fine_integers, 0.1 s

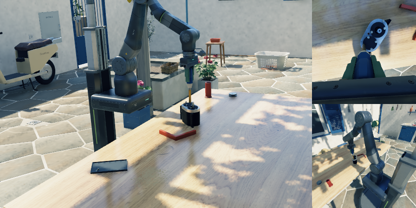R 521 -43 990, 0 0 -100, -10 -100 0, 30. Base. Camera 1391 -1759 1441, -51 81 -29, 85 52 -5
52064,-4260,99002,-31362,1547,-52,3010,0,0,0

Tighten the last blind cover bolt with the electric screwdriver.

51997,-4279,98480,-31344,1566,-48,2009,-4,7,0
